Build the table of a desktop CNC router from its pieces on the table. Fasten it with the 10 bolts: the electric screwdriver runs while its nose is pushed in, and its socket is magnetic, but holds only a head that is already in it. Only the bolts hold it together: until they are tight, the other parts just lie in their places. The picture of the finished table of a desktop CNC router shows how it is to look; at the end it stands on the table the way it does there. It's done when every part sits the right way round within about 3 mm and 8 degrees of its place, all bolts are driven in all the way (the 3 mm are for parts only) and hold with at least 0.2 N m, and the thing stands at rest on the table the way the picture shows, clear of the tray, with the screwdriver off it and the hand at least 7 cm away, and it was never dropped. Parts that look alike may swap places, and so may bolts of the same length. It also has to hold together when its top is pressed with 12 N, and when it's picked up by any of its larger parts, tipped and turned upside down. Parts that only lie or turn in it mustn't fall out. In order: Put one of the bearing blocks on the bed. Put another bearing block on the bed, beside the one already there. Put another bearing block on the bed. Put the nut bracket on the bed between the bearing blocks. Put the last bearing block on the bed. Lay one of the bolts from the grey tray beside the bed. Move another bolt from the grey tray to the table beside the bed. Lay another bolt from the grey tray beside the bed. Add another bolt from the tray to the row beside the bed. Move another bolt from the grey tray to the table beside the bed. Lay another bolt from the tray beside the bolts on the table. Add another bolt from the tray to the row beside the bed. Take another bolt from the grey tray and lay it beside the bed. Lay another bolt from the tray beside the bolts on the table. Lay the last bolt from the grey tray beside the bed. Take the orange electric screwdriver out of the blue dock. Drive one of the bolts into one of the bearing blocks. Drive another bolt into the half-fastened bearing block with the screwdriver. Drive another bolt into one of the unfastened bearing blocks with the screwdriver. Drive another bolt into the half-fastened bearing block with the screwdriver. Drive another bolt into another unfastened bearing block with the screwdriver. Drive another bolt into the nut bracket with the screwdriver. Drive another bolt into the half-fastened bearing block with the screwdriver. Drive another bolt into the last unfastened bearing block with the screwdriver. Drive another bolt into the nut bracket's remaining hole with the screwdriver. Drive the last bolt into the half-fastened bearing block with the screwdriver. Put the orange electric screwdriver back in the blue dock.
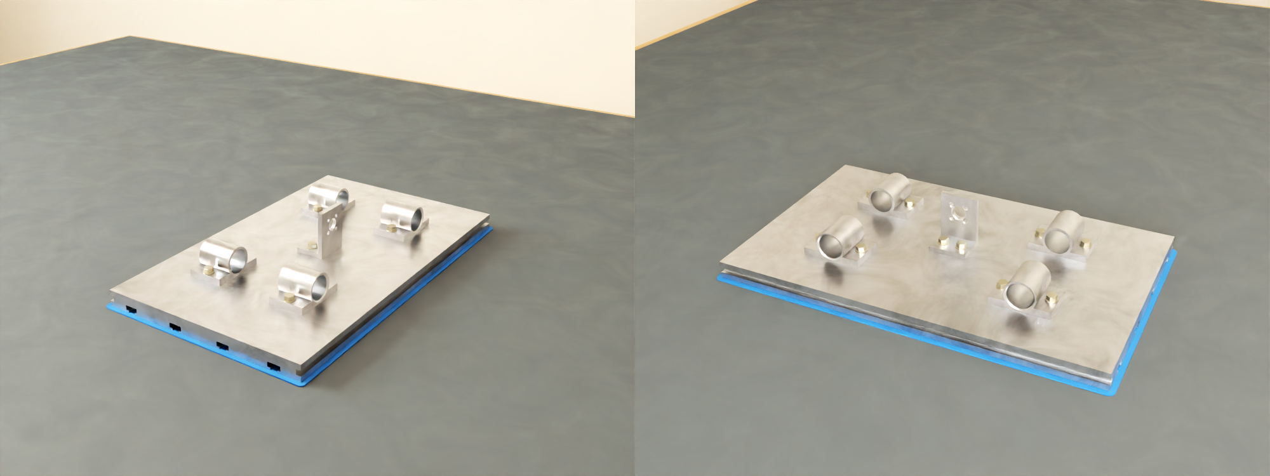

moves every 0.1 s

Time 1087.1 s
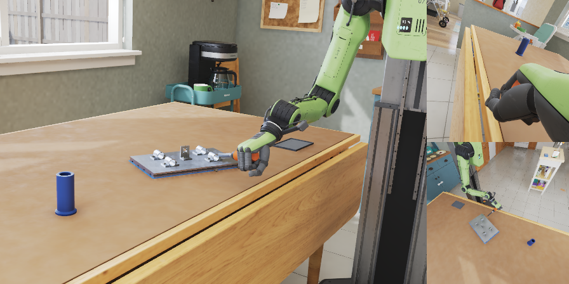C514 R531609572493595470415479452000t535565602i520539566m506538566r490535560e593567662

R466478510503499509500
R463475512503499510500
R462473513503500510500
R462471512503500510500
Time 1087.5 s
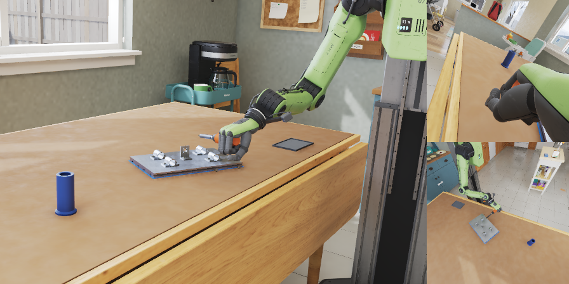C514 R517600576482594472418470451000t535565602i520539566m506538566r490535560e582563666

R464469510503500510500
R465468510503500510500
R468469510503500510500
R470469509502500509500
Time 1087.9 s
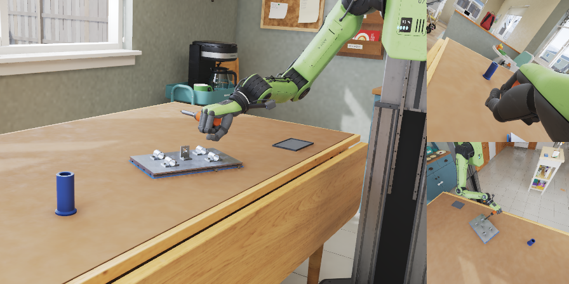C514 R500586580467591475424459449000t535565602i520539566m506538566r490535560e570556670

R473470508502500509500m499509494
R476472507502500508500
R480474506502500507500
R483477505502501506500r500507493
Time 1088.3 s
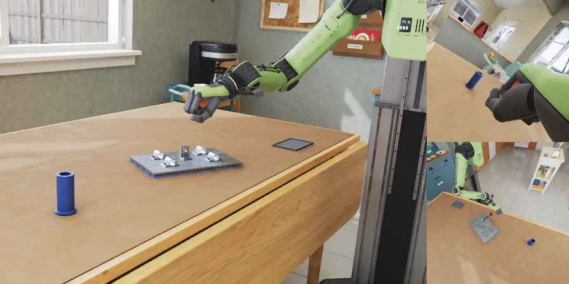C514 R489575583457587476429451449000t535565602i520539566m505538566r490535560e562549673

R486480504502501505500i501507491
R488484504502500504500
R492488503501500503500m500509493
hold
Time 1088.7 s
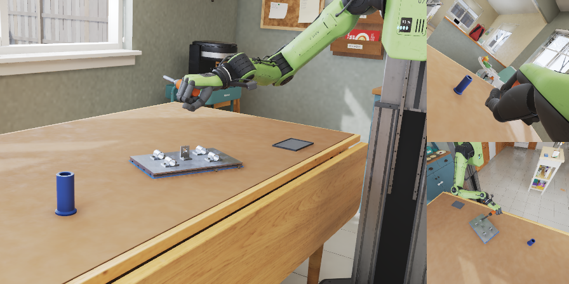C514 R484568584452585478432448448000t535565602i520539566m505538566r491535560e558545673

hold
hold
Ri501508491
hold
B495500501
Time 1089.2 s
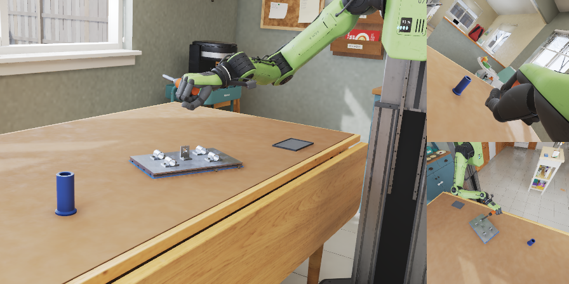C514 R484568584452585478432448448000t535565602i520539566m505538566r491535560e558545673

R502500498r499508494 B483500505
R504499495500499501500 B470500509
R506497495 B467500509
B477500507
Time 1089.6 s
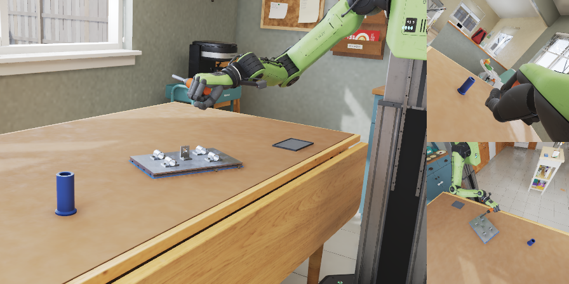C514 R493567589452584476434447446000t535565602i520539566m505538566r491535560e564547678

R500500500
R495503501
R495503503501501499500
R500500506
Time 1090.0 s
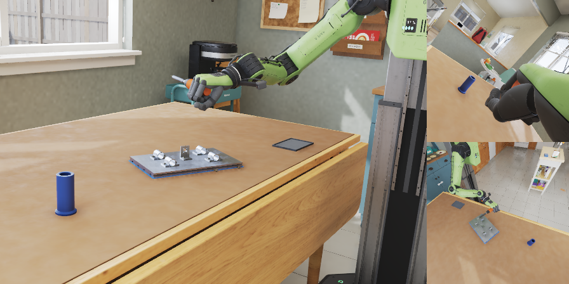C514 R491568589453585476433448446000t535565602i520539566m505538566r491535560e564546681

hold
R502497502
R500499500501500500500m500510494
hold
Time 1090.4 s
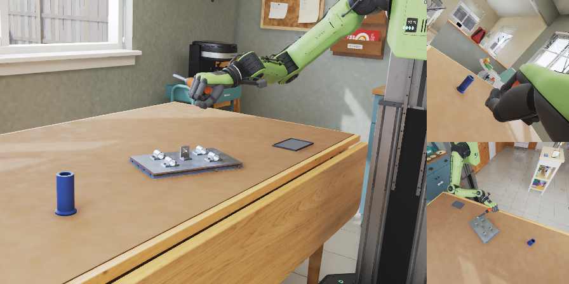C514 R492567590453585477433448447000t535565602i520539566m505538566r491535560e564545682

R501500499
hold
R501498501
hold
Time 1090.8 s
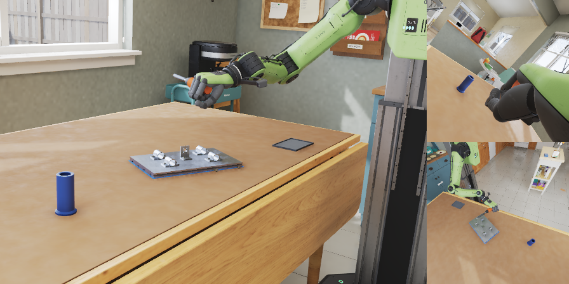C514 R492567590452585477433448447000t535565602i520539566m506538566r491535560e564545681

hold
R500500500499500500500
R499501499496499499500
R497503499493499498500r499508494
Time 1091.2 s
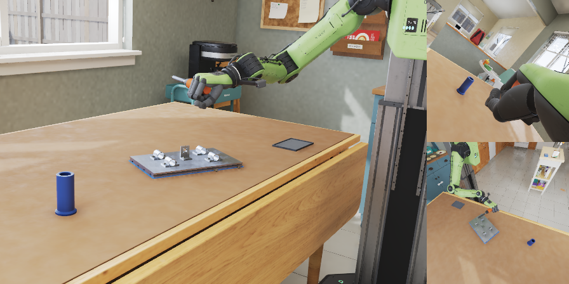C514 R491567590453584474433447448000t535565602i520539566m506538566r491535560e563545682

R495503500490499497500
R494503501488498496500m500509493
R494503501487498496500
R495503502486497495500
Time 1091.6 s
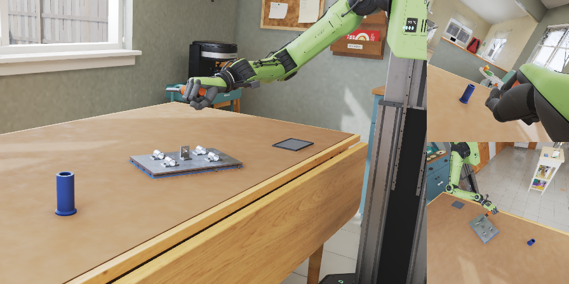C514 R489569589459581458431443456000t535565602i520539566m506538566r490535560e563543684

R495503503485497494500i501508492
R496503504485497493500
R496502505485496493500
R497501507486495493500
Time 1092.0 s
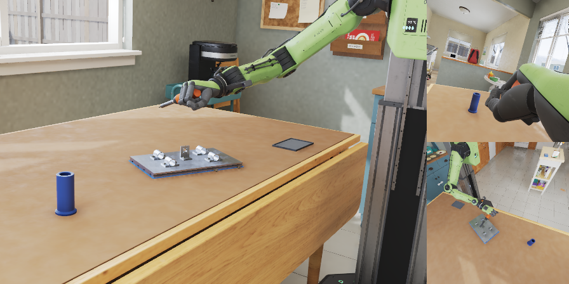C514 R487570590470573439427441466000t535565602i520539566m506538566r490535560e562541687

R499501509486495492500
R501501510487495491500
R501500511487495491500
R502499512487494490500
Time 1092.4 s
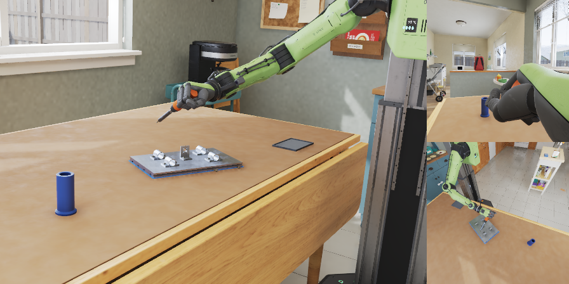C514 R487570594487560421420446472000t535565602i520539566m506538566r490535560e561538690

R503499514488494490500
R504498515489494489500
R505498516489493489500
R506497517489493489500m499509494
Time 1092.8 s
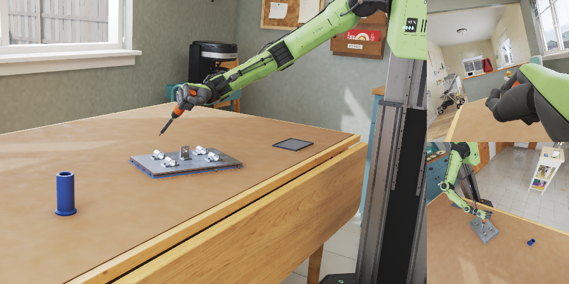C514 R490570600505546412415456472000t535565602i520539566m506538566r490535560e561536692

R506495518490493488500
R506494519490493488500
R507494520491492488500
R508494521492492487500m500509493
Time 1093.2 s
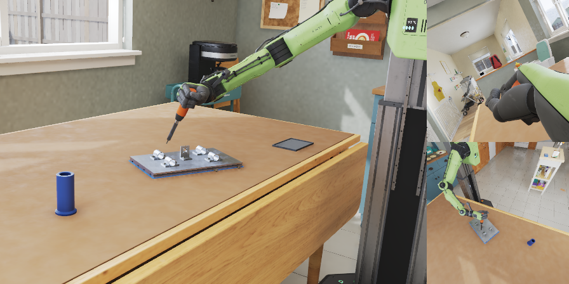C514 R492567607520533408411467469000t535565602i520539566m505538566r490535560e560533694

R509494522492492487500
R509493521493492488500
R509492521494492488500r499507493
R509492520495493489500
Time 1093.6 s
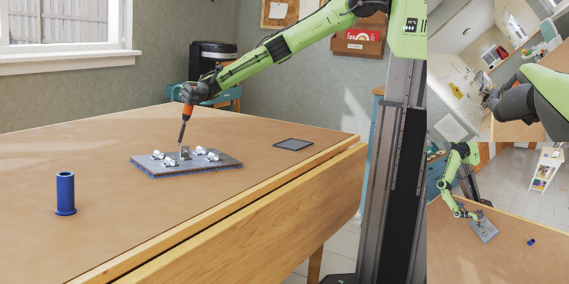C514 R496564618538516409410483460000t535565602i520539566m505538566r490535560e559530696

R509494518495493489500
R509494516496493490500
R507495515497494492500
R505494513498495493500i500508491
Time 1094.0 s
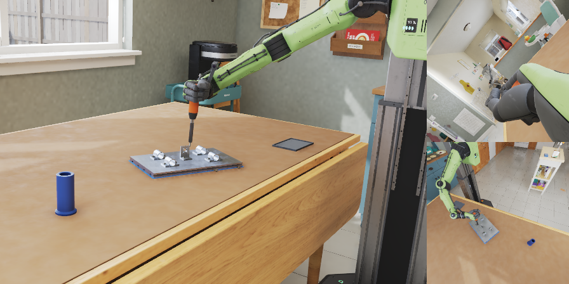C514 R499561624547506412412492453000t535565602i520539566m505538566r490535560e559528697

R505494511498496494500
R504495507499497496500
hold
R501499500i501508491
hold
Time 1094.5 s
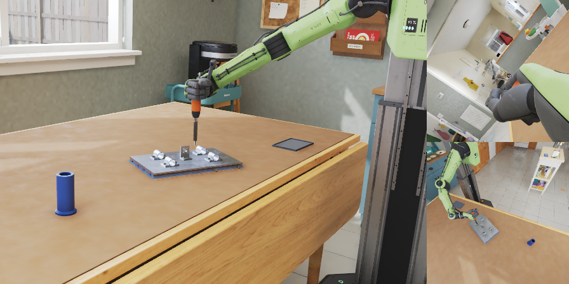C514 R501560628551501414414497449000t535565602i520539566m505538566r490535560e558527697

hold
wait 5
Ri502508491
R502501501500500501500
R504504502m500509493r500508494
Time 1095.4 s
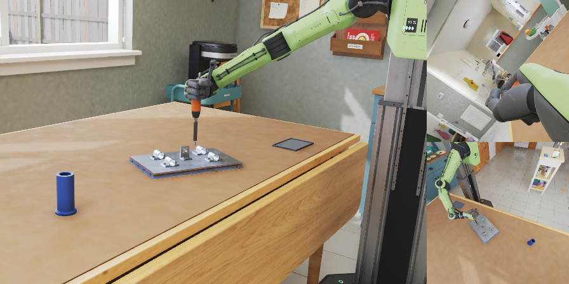C514 R501560628551501414414497449000t535565602i520539566m505538566r490535560e558528697

R505507503500501501500
R504508503500501501500
R503507502500502501500
R501505501
